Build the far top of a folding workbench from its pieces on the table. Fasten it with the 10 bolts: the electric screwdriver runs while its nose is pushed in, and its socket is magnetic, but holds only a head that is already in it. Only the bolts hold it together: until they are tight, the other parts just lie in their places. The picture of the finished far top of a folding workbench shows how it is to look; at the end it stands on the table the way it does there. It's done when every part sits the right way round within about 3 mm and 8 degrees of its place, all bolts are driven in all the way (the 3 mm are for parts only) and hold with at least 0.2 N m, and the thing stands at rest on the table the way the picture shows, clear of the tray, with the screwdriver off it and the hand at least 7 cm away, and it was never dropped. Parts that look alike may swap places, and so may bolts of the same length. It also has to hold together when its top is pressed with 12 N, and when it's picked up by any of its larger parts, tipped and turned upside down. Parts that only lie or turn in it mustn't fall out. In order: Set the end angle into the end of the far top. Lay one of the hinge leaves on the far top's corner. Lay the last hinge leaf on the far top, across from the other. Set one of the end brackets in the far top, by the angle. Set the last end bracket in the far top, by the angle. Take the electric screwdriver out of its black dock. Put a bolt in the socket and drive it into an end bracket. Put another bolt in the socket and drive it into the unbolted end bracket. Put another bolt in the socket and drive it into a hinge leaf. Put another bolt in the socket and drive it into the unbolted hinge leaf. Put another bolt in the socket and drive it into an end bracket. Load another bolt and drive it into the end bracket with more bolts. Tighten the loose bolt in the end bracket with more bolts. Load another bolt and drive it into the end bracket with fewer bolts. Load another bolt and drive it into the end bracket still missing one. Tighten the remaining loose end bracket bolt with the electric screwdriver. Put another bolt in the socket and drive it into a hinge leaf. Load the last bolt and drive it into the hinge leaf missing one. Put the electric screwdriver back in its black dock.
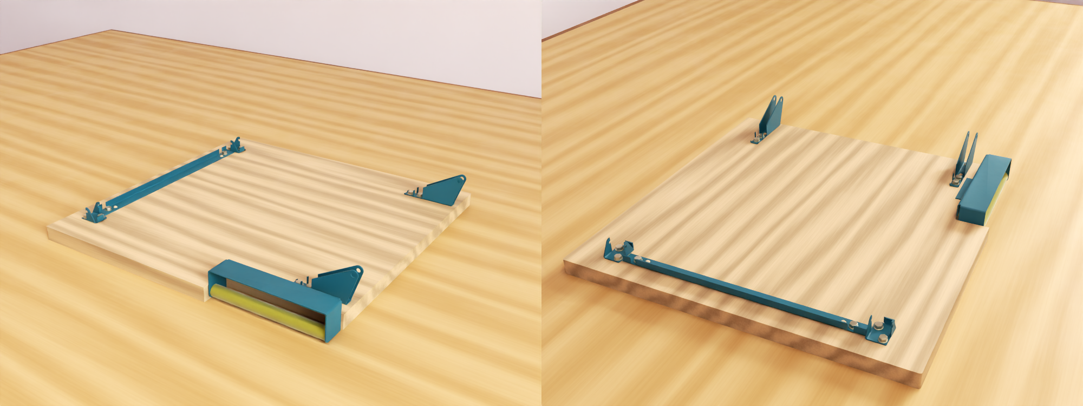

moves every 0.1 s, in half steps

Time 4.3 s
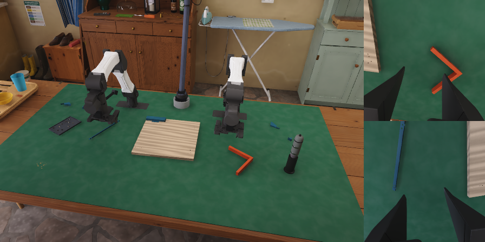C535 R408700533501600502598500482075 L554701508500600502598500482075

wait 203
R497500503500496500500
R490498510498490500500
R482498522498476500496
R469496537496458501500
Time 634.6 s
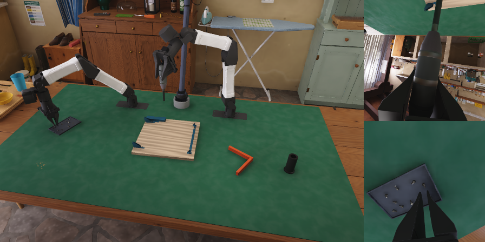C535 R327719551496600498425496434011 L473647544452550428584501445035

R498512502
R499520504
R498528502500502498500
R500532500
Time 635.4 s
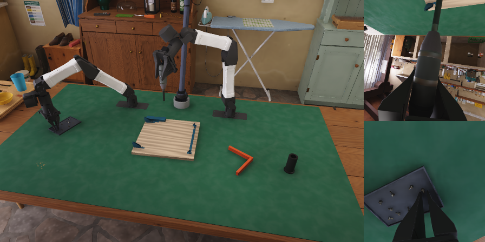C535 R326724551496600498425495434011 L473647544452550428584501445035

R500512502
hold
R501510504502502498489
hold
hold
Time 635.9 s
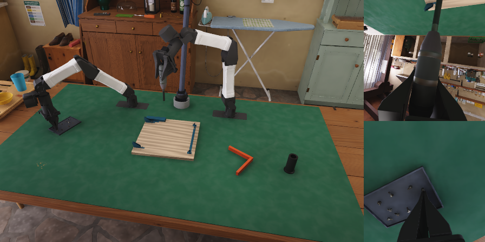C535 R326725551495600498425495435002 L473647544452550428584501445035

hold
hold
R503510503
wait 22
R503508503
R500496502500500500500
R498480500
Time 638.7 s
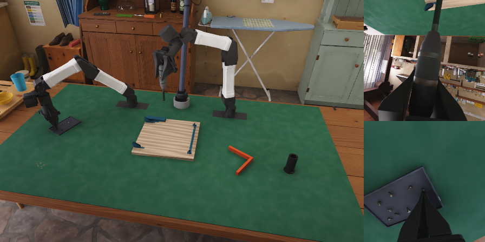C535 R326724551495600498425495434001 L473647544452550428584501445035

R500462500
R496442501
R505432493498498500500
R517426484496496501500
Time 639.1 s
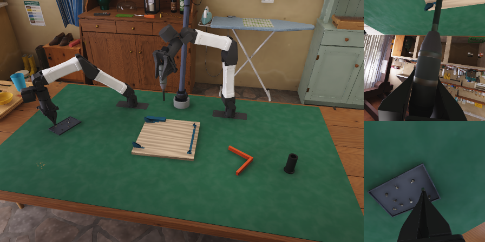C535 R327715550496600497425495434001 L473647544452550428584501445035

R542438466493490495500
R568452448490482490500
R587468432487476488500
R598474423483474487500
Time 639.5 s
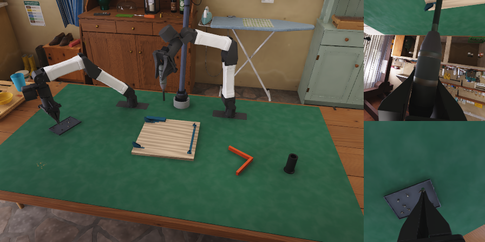C535 R338708541502600492432495427001 L473647544452550428584501445035

R607478427482474485500
R613480434484474485500
R618482441486474483500
R621482445486474483500
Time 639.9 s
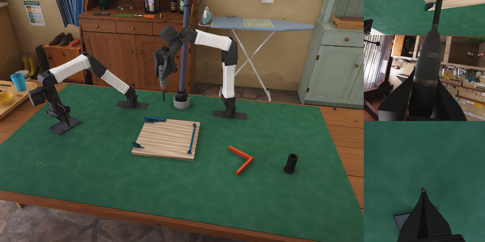C535 R358706530514598484443494418001 L473647544452550428584501445035

R623480453486474481500
R624480458487472480500
R627480464487472480500
R628480468487472480500
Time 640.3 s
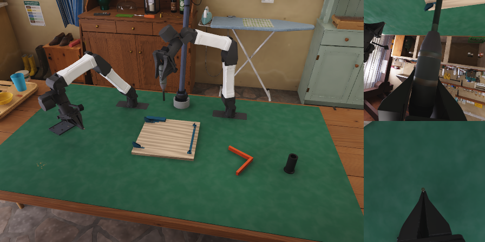C535 R379703522528594480457494410001 L473647544452550428584501445035

R630482478489474480500
R630482486489474478500
R630482496491472477500
R631482502491472477500
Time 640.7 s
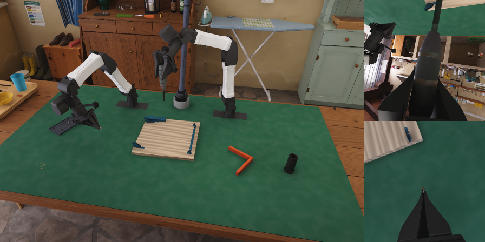C535 R401700520544588481470494405001 L473647544452550428584501445035

R633482508493472477500
R633480516492474475500
R630480523494474475500
R628480531494474475500
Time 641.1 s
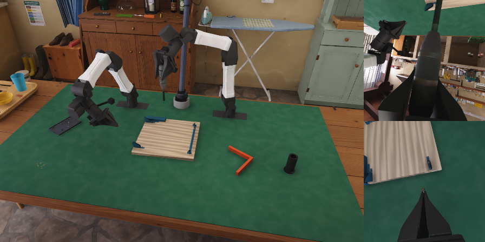C535 R424697523559580486485494401001 L473647544452550428584501445035

R625478538496472474500
R625478546498472472500
R622478553498472472500
R618478562500474471500
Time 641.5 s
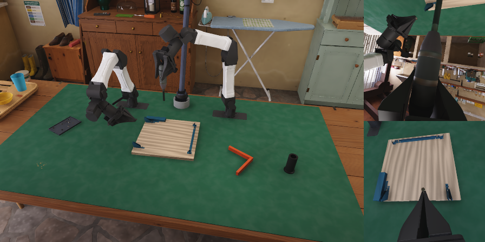C535 R445694531573569496500495400001 L473647544452550428584501445035

R612476570502474471500
R607474577504474471500
R602474582504474471500
R597476587506474472500
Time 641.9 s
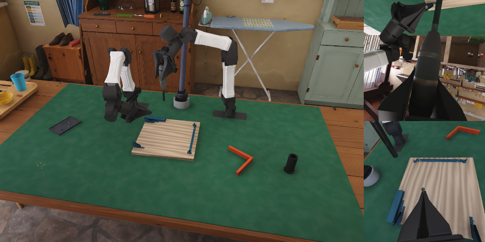C535 R464690543583555510514496401001 L473647544452550428584501445035

R585482578507478476500
R572486566506482482500
R553490546504490489500
R535494527
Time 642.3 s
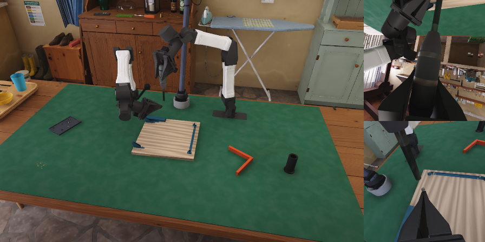C535 R475688554586546519523498403001 L473647544452550428584501445035

R519496512
R510498506
hold
hold
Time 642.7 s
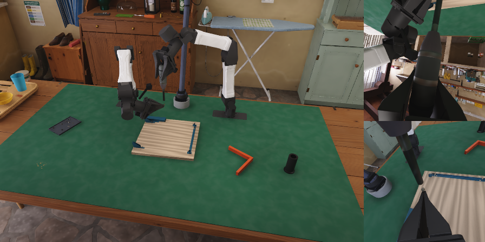C535 R477688554587546520523498403001 L473647544452550428584501445035

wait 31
R500498502 L492466493
R500500500500500500500 L492476493494496518500
R502500500 L490482494
L493486495
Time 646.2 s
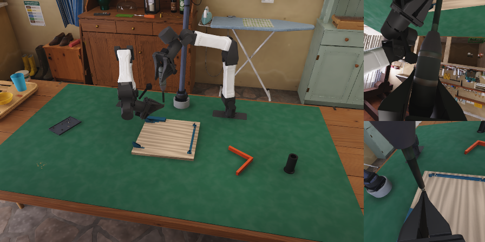C535 R477688554586546520523498403001 L473650544452550428584501445035

L493478495
L495470495
R502494498500500498500 L495470495496498517500
R502488498501502494500 L498474498495498513500
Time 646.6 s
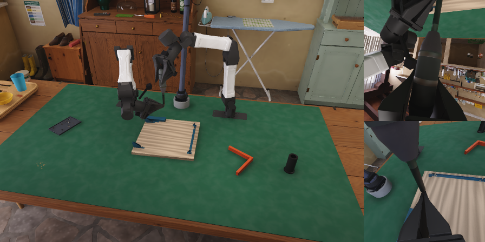C535 R476688554587546519523498403001 L473652544452550428584501445035

R504484499 L498480502496498511500
R506482499500500492500 L500484500498498509500
R502482498 L500486500
R502480498 L500486502
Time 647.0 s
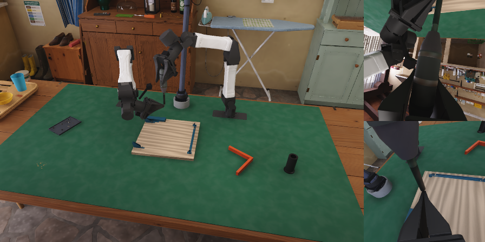C535 R477688554587546520523498403001 L474652544452550428584501445035

L504486501
L504486501
R503480495502502481500 L502490500499498504500
R503480495507504466500 L499494494498500502500
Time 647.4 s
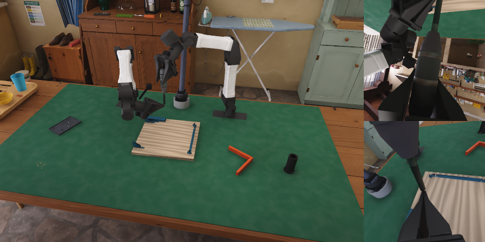C535 R477688554588544520523498403001 L474652544452549427584502446035

R503480497512504452500 L493496497498514502500
R506480501513504448500 L487494505500538502500
R506478499509502457500 L484494510501554504500
L484490512501562504500
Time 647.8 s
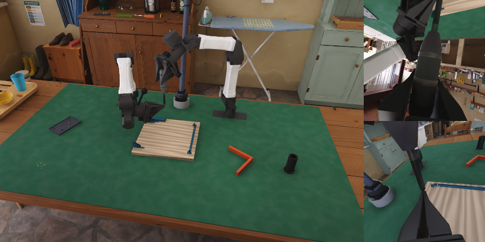C535 R477688555595523523524499403001 L472653545438551440570502429035

L485488514499564506500
L487488515497564507500
L489488515497564507500
L489488515499564504500
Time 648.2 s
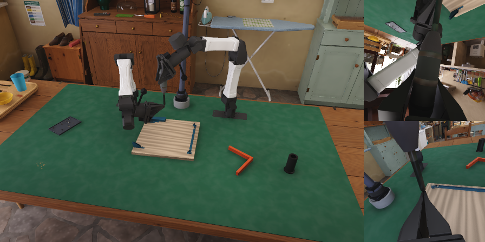C535 R477688555595522523524499403001 L470654548420552469539504408035

L491488514499564504500
L493488514499566504500
L495488515499566506500
L499488515497564507500
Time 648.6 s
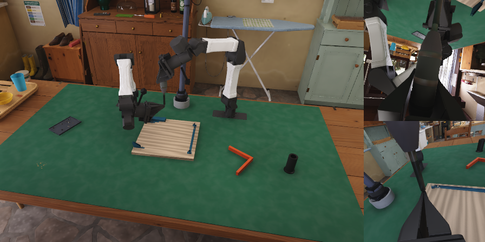C535 R477688555595521523524498403001 L470654552414551503500506400035

L500488508497548507500
L500488500497526505500
R501482494502504491500 L498482492495510507500
R501490496503502495500 L495474489494502510500
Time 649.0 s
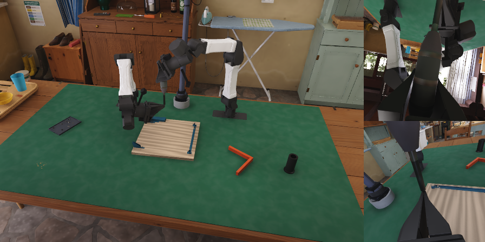C535 R477688555595521523523499403001 L470654553415550517484506401035

R503494497502502498500 L494468489492500510500
R502498498502502498500 L493466487490500512500
R500500498 L494462489
hold
hold
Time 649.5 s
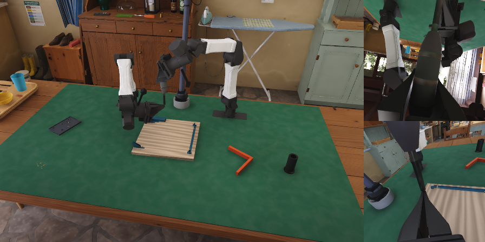C535 R477688555595521522523499403001 L470654552415550517484507401035

hold
R500500502502500500500
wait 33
R500500502502500500515
R500500500500500500511 L491462496491502514500
L490460500493502516500
hold
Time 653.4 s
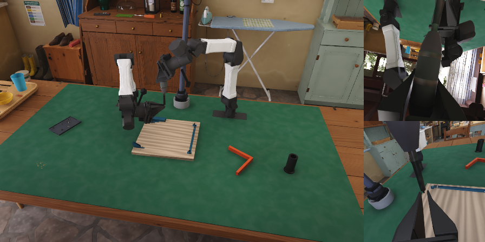C535 R477688555595521522523499403012 L470653553415550517484507402035

R500502500
R493504497
R487504495500500502500
R473506490
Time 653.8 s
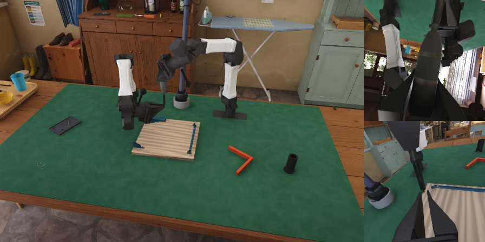C535 R476689555595522522523499403012 L470653553415550517484507401035

R463504488500502502500
R461502488
R467500489500500502500 L491462496
R484506481499496506500 L495466485491496514500
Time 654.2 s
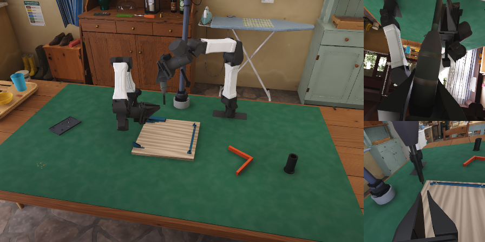C535 R470689553595522522522499403012 L470654552415550517484507401035

R503514469497494515500 L497472468487486515500
R516526441493494526500 L505482438483470516500
R526534414492494537500 L512490413482456518500
R534540394491498541500 L522496395480446519500
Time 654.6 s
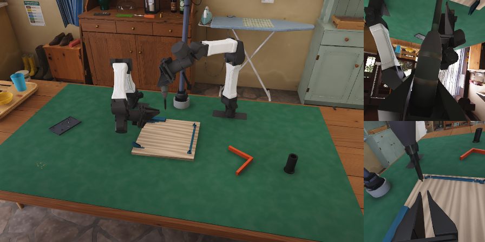C535 R472692544590535524526499403012 L472657544414551502500503400035

R536540386491504543500 L531496389478442521500
R537538381490510539500 L541496389477440524500
R537536381492516537500 L550492393477438526500
R539534381491520533500 L560492399477438526500
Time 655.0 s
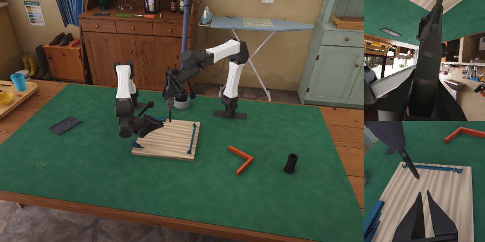C535 R478699524580557518522499402012 L480666526418547467535497407035

R539530387492522528500 L567490403477436527500
R533524407493520522500 L574490410478436529500
R524518433495516515500 L580488417476438532500
R514510462 L579486429476444530500
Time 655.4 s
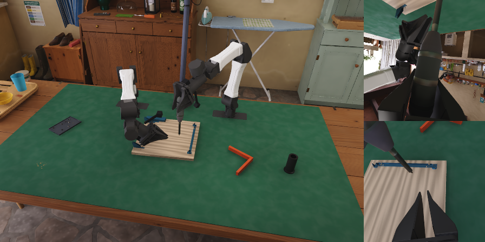C535 R484703508573568505510497401012 L494674512434539436568496427035

L571482441476452530500
L551484454479466525500
L531486465482480520500
L514482472
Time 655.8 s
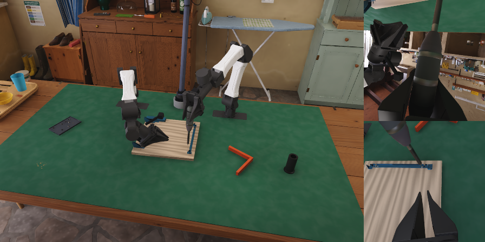C535 R484703506572569504509497400012 L505682506448534422583498444035

L503476477481498514500
L497466478
L493462479
hold
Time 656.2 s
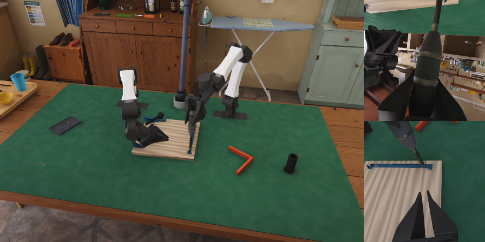C535 R484703506572569504509496400012 L507687505449533421584498445035

hold
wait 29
L490446482
L490450482
L490454482484498512500
